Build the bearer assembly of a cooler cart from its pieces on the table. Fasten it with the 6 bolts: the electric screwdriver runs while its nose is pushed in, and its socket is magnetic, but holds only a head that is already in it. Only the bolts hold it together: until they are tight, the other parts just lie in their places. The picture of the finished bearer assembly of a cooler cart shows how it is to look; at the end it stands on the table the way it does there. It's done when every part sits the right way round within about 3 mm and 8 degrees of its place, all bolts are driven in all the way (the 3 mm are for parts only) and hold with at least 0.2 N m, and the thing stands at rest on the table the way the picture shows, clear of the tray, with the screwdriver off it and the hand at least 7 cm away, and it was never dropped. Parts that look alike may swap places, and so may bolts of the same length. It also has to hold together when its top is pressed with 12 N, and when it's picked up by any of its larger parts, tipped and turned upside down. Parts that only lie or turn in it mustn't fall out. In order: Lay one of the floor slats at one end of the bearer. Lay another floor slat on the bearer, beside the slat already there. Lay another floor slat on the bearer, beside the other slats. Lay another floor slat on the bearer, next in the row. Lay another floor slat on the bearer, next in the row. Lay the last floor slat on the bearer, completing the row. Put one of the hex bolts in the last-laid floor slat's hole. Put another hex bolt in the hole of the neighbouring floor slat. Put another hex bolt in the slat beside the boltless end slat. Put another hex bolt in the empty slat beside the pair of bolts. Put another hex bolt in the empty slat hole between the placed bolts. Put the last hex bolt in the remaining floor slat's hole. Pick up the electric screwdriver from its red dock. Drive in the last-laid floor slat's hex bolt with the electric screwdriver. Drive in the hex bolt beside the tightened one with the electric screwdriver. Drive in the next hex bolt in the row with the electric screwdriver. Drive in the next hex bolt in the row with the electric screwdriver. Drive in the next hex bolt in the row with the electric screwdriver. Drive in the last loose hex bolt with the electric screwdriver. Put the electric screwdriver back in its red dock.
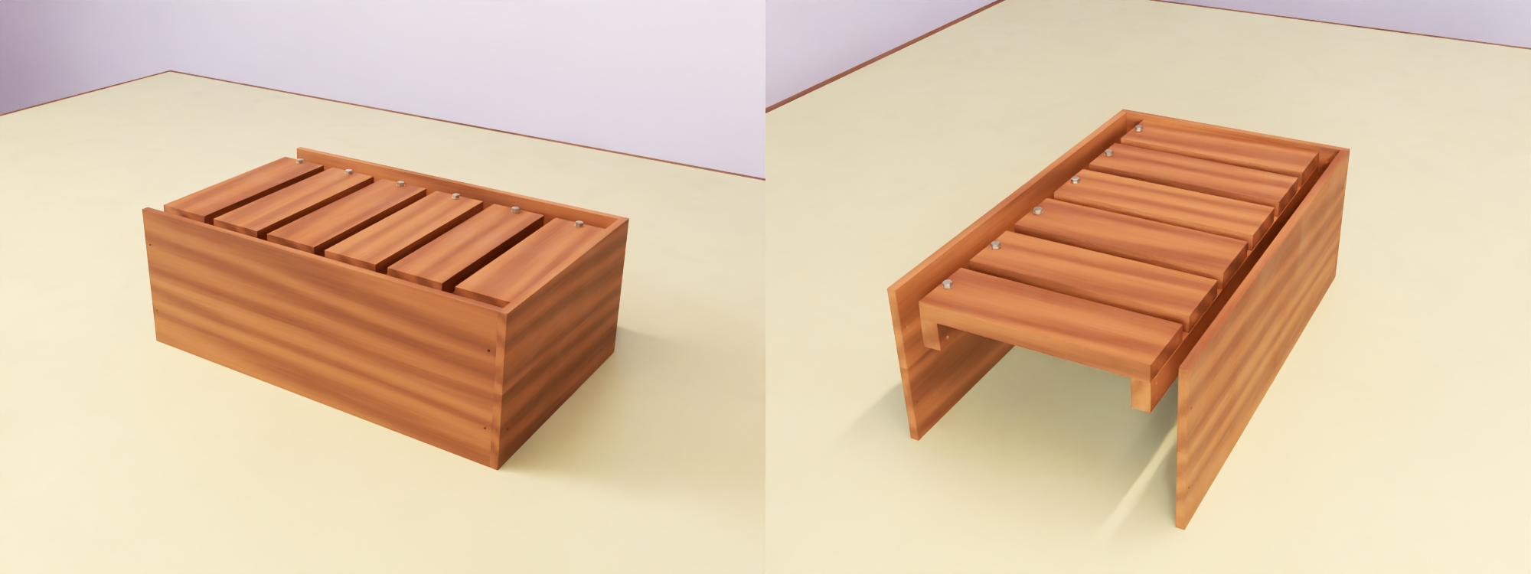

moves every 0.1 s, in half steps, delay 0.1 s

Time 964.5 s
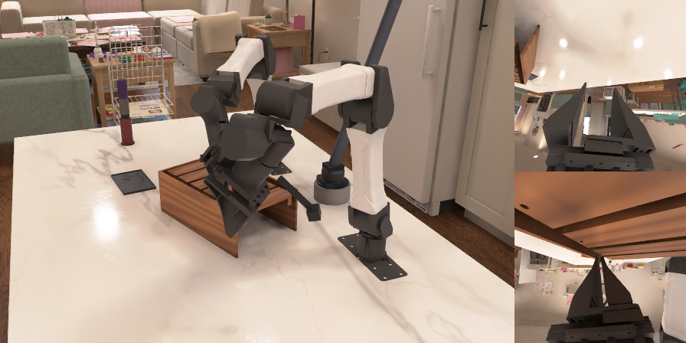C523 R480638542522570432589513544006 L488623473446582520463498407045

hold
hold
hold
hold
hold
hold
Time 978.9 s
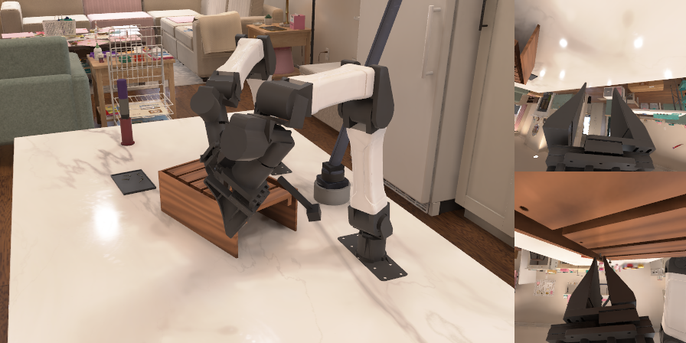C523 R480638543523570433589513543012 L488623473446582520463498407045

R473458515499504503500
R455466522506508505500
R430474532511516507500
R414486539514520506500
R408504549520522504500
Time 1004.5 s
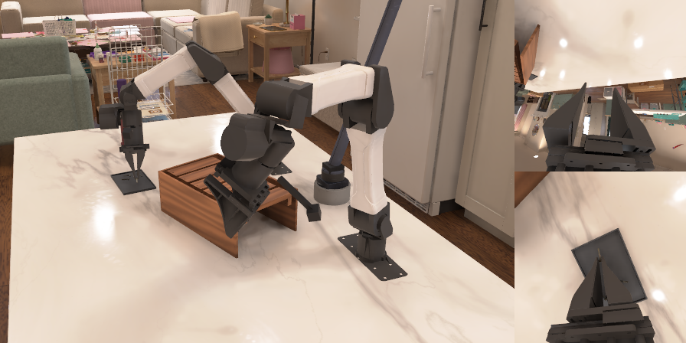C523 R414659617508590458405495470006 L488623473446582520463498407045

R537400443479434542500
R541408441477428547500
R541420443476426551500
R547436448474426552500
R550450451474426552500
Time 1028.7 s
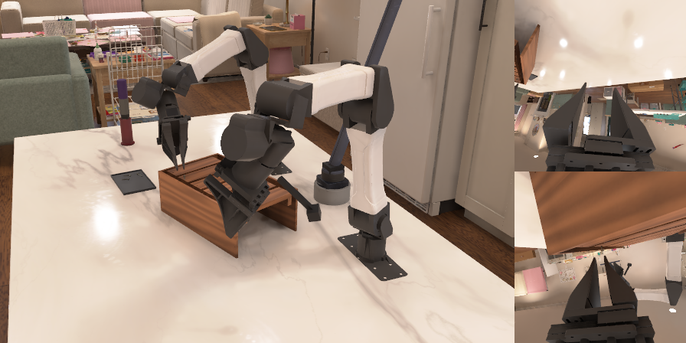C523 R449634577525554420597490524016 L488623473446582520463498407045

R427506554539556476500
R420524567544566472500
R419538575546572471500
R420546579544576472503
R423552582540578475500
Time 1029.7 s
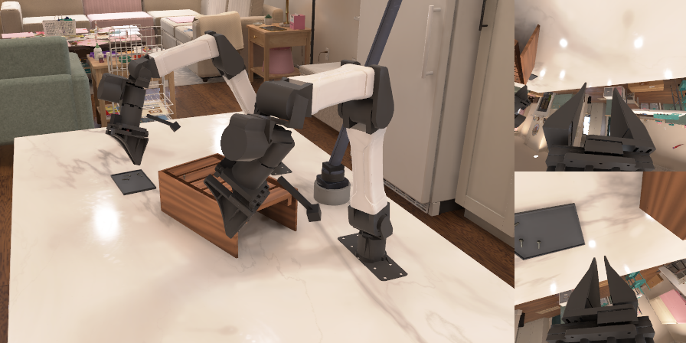C523 R413649612480593470544481412014 L488623473446582520463498407045

R450546589529572493500
R460542573524558495500
R473544556518544497500
R482552543512530498500
R489548526508518500500
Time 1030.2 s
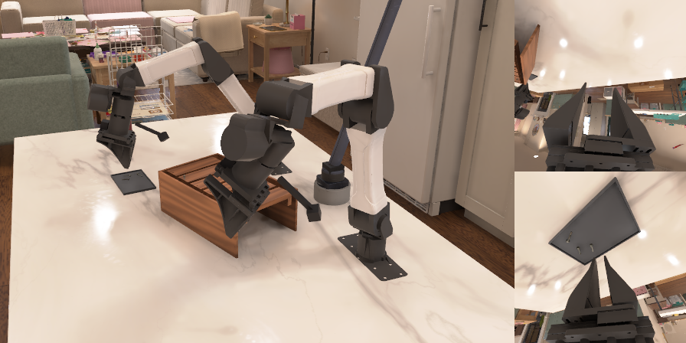C523 R404658629475597500495498400014 L488623473446582520463498407045

R498546515
R503538510
R504530507
hold
hold
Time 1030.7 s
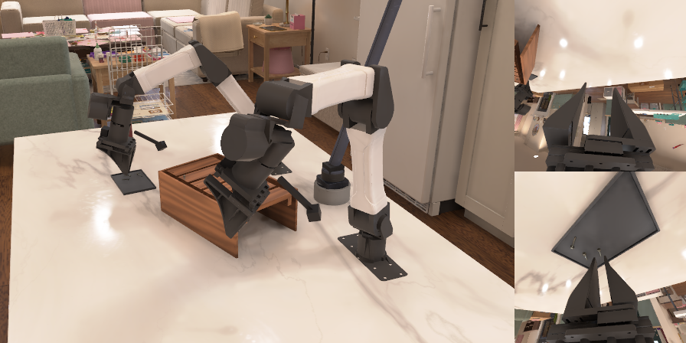C523 R403664631475597502491500400014 L488623473446582520463498407045

hold
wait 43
R497518503
R490518503502502499500
R488518502502502499500
R489516499502502499500
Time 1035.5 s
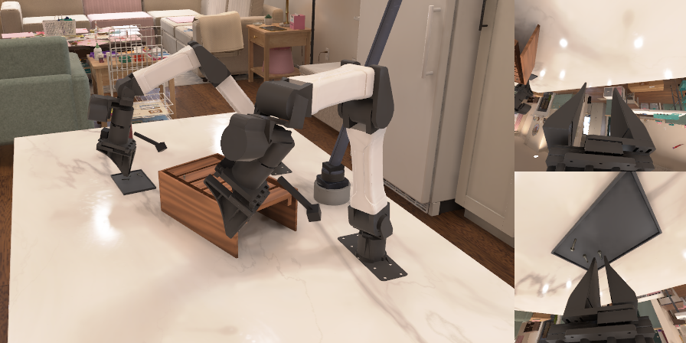C523 R403665631476597503491500400014 L488623473446582520463498407045

R490516503502502499500
R493518504501502497500
R496520501
R499522503503502497492
R499522504
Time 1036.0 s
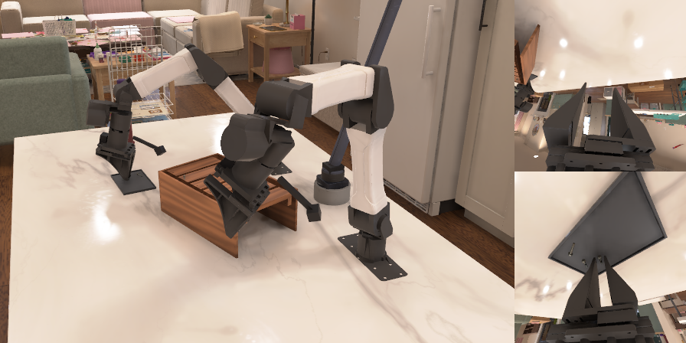C523 R403668631477597503491501400012 L488623473446582520463498407045

R499520504503502495500
hold
R499516503501502497497
R497514503
R497512503502500499506
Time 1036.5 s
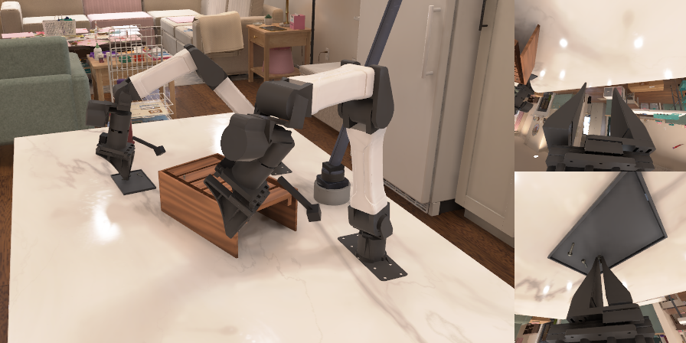C523 R402668631478597503491501400006 L488623473446582520463498407045

R499498503
R499478503501502502500
R500466500501516504500
R503458489500532506500
R504464486500560506500
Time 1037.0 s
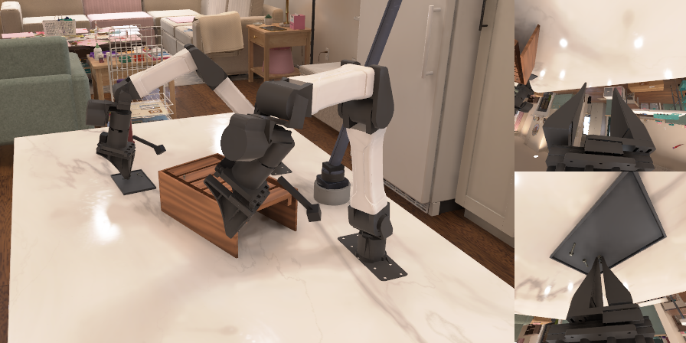C523 R404666631479598505485502401006 L488623473446582520463498407045

R505478482502582506500
R510496484506582505500
R514514490506566500500
R509526495504542499500
R502532499502520499500
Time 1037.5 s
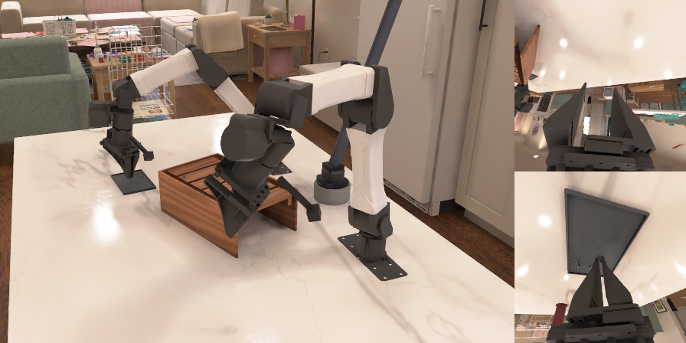C523 R406665628485597518433503426006 L488623473446582520463498407045

R504536501
R509538503505500494514
R510532505505500494510
R508524504
R506524500
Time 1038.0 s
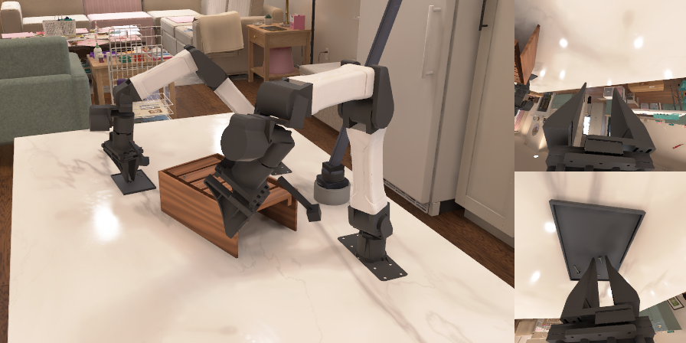C523 R406668628485597518430502429016 L488623473446582520463498407045

R504520501503502497500
R502500499502502499500
R497476499501500502500
R497468499504488499500
R497472499509468495500
R497484499512444492500
R500498500517426488500
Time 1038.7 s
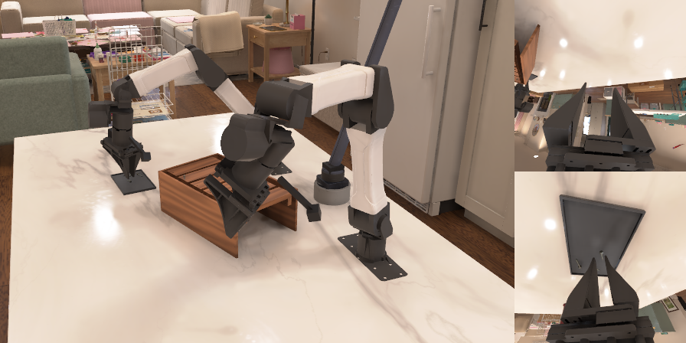C523 R406663628485597519440506420016 L488623473446582520463498407045

R501506502522414483500
R503510501524410482500
R498508501524410482500
R495506497522412485500
R493502498523412487500
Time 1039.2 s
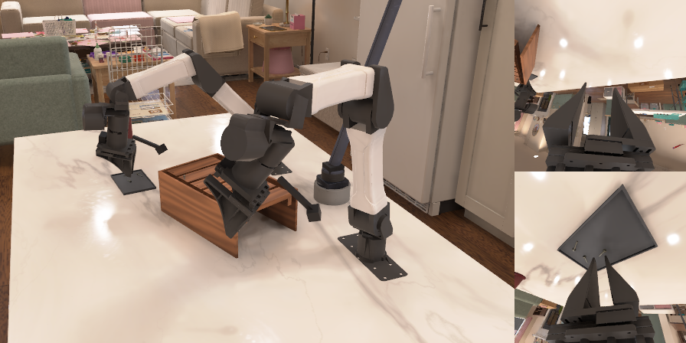C523 R406663628482596522501523403016 L488623473446582520463498407045

R498496501525412486500
R501496502527412485500
R503492501526412484500
R499486498525412486500
R495478497523414487500
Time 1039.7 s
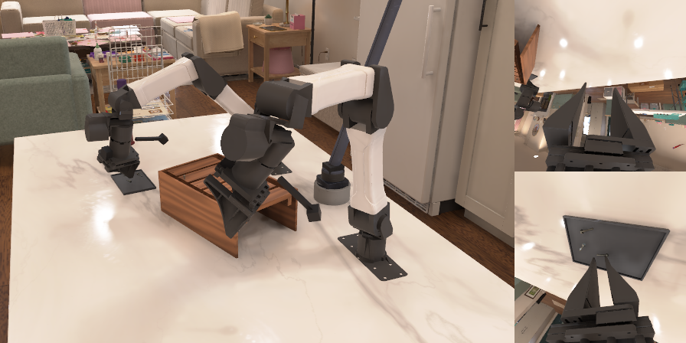C523 R406664628478594526574534442016 L488623473446582520463498407045

R492476496526414488500
R493480498526414488500
R497486497527416485500
R497488499528416483500
R497488497530414482500
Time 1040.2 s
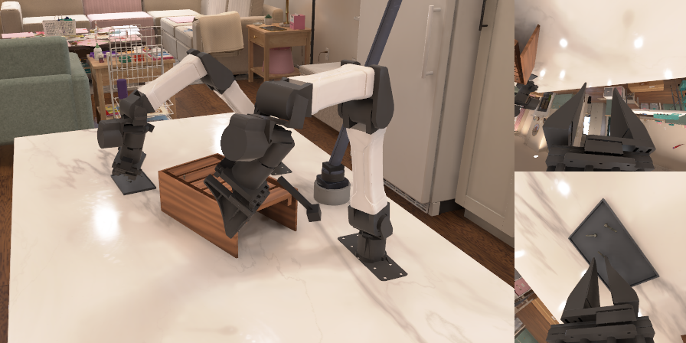C523 R405663628472592528596525513016 L488623473446582520463498407045

R499488498531414484500
R499488496526426488500
R499486496520444490500
R497486497511466496500
R499488498506484500500
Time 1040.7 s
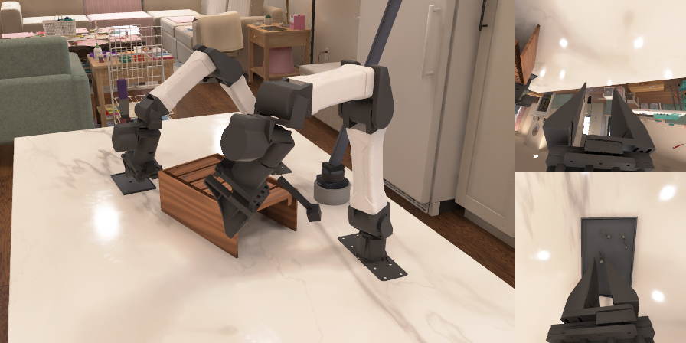C523 R405663628469590529573503568016 L488623473446582520463498407045

hold
hold
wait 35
R500502494497498499500
R501518489496498495500
R500526487496498493500
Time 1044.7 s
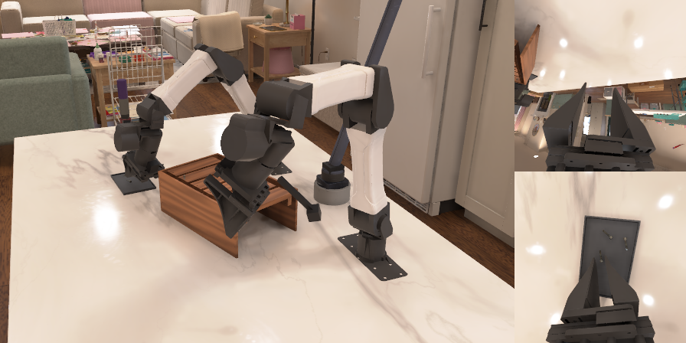C523 R406664628469591528571502571016 L488623473446582520463498407045

R497526490500498494500
R497524490
R498524494501498496500
R503524495500498494500
R505526494500498492500
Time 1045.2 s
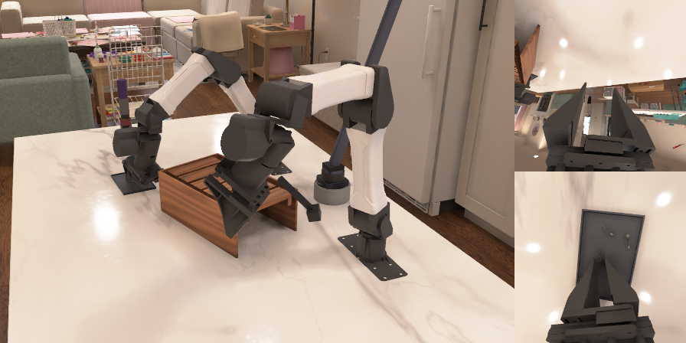C523 R406668627472592529570499571016 L488623473446582520463498407045

R505522494
R504522492498498494490
hold
hold
R503524491498498494500
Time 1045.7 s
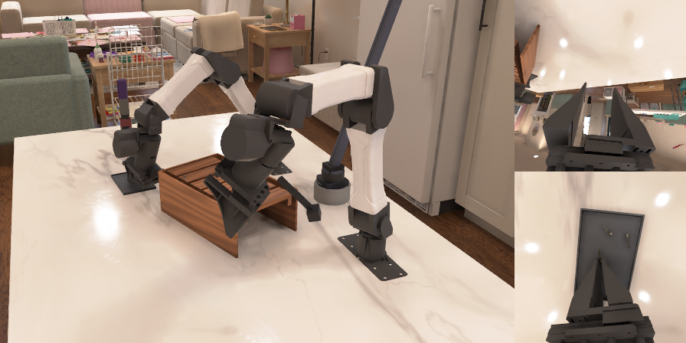C523 R406668627473592529570499571006 L488623473446582520463498407045

R502522493
R500518494499498496497
R500516492
R496514495499498498500
R497514490499498498504
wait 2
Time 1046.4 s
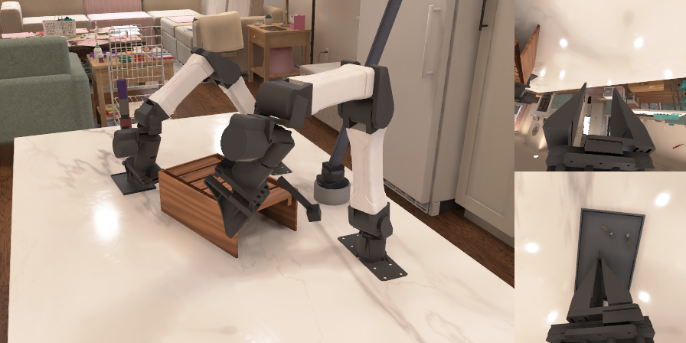C523 R406668627472592529570499571006 L488623473446582520463498407045

R499512496
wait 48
R498504494
R496488495498498501500
R498472492496500501500
R501454483492500502500
R503434470486500502500
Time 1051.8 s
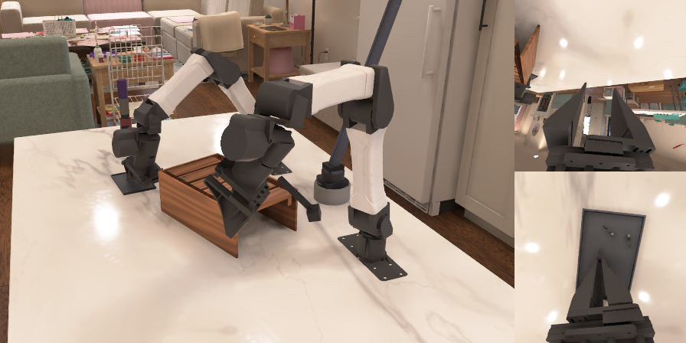C523 R406666627473592529570498571006 L488623473446582520463498407045

R507418450480500502500
R514408431470502499500
R527406418465502494500
R540418412463502488500
R549442407464502484500
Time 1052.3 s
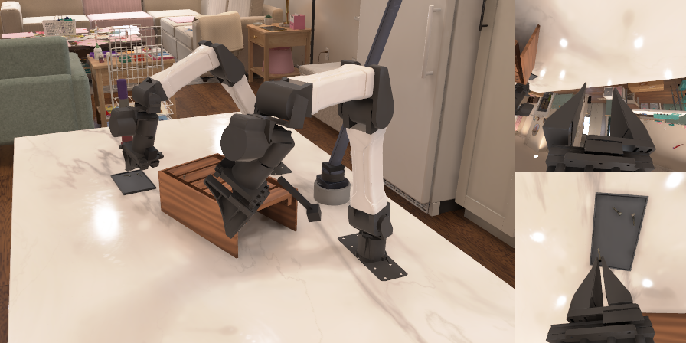C523 R410651613477597512571508570006 L488623473446582520463498407045

R556458403462502480500
R562468395462502478500
R568474393463500476500
R574478393464500471500
R575480404468498470500
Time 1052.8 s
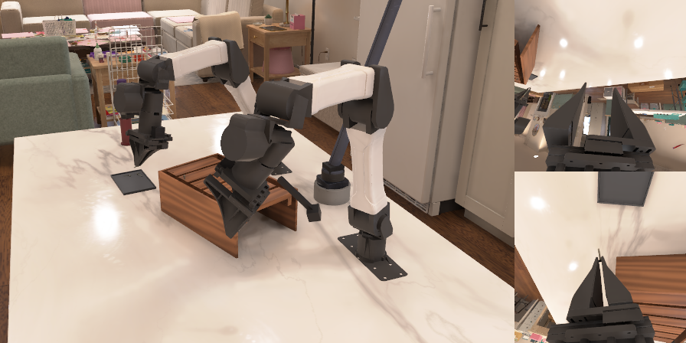C523 R424640589494598480574518565006 L488623473446582520463498407045

R574478414472498471500
R576472420475498472500
R583464422474498470500
R588462420473494466500
R592464419472492465500
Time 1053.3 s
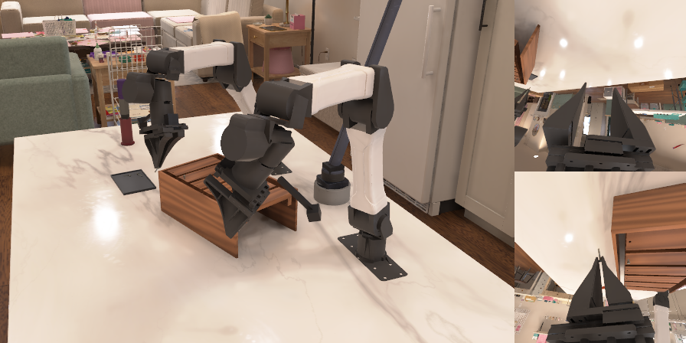C523 R442632569516589457576516562006 L488623473446582520463498407045

R596472424474492464500
R604480438476492463500
R602492450479492465500
R591504463484490467500
R571504474488492474500
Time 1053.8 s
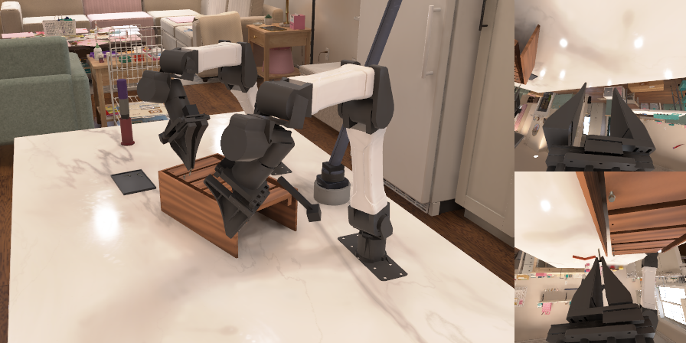C523 R465629554544570444575505566006 L488623473446582520463498407045

R547502483489494485500
R529500491
R516500497
R510500499
R506496500
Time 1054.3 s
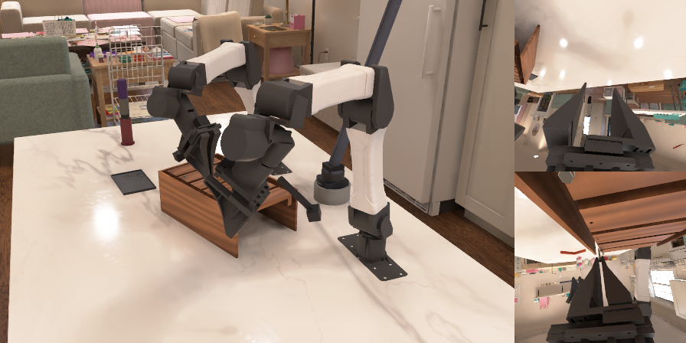C523 R472633552552563443573501568006 L488623473446582520463498407045

R506492498
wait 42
R504494499497500499500
R503510501504500499500
R503524503508500498500
R499530504
R501532502508500498500
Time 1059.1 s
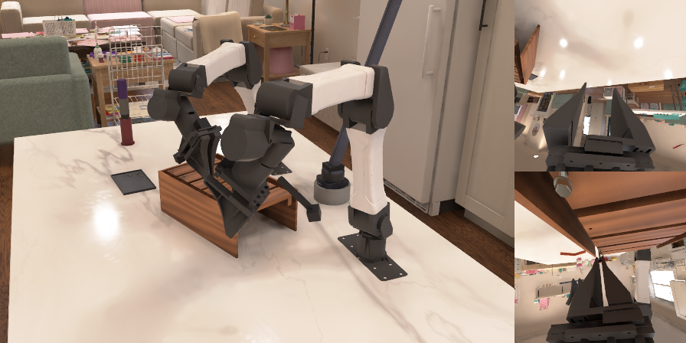C523 R472635552552564443574500568006 L488623473446582520463498407045

R503534501510500497500
R499534503
R499532504510500497500
R499534504
R502534506
